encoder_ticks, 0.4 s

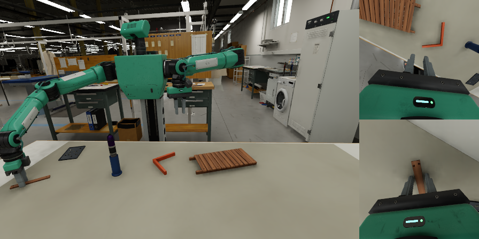R joints 78 35 -104 49 -84 67 70, 743 -397 14, 1 0 -100, -82 -57 -1, 32. L joints 108 61 -106 118 98 -86 77, 504 300 267, 0 0 -100, 38 -93 0, 24. Torso joints 641. Base. Camera 1320 382 515, -94 -10 -33, -9 100 -4
2933,2444,865,2607,1095,2810,2843,32,3276,2743,842,3386,3158,1073,2926,24,641,0,0,2048

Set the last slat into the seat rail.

2930,2443,865,2604,1094,2807,2842,32,3276,2743,842,3385,3158,1073,2926,24,641,0,0,2048
